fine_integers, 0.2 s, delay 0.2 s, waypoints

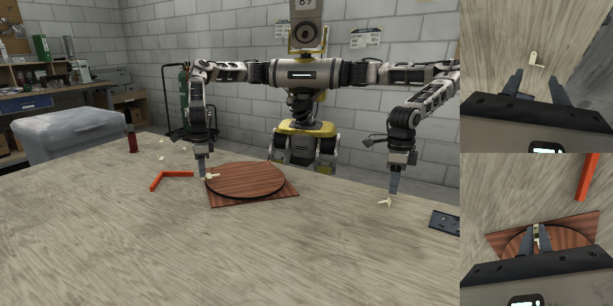R 551 -247 59, 0 0 -100, -80 -59 0, 11. L 437 357 64, 4 4 -100, -99 16 -3, 53. Base. Camera 1301 225 481, -84 -40 -37, -42 91 -4
55117,-24675,5932,-28051,14141,-9,1093,43743,35655,6447,-19964,23565,122,5344,0,0,0

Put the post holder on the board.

55057,-24583,4131,-28079,14142,-69,567,43745,35663,6439,-19983,23632,70,5344,-7,12,5
